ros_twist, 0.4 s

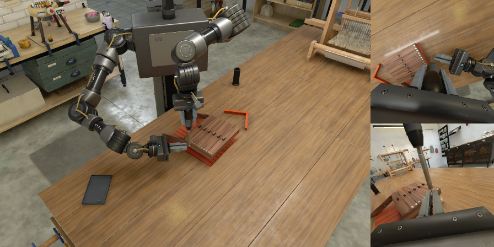R 542 -22 130, 0 100 -9, 100 0 -2, 5. L 543 1 277, 0 0 -100, 0 -100 0, 35. Base. Camera 1377 -139 1008, -74 11 -66, 17 98 -3

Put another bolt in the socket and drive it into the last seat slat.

right_twist: {linear: {x: 0.000, y: 0.006, z: 0.000}, angular: {x: 0.00, y: 0.00, z: 0.01}}
right_gripper: {position: 0.009}
left_twist: {linear: {x: 0.001, y: 0.001, z: 0.001}, angular: {x: 0.00, y: 0.00, z: 0.00}}
left_gripper: {position: 0.025}
cmd_vel: {linear: {x: 0.000, y: 0.000}, angular: {z: -0.002}}
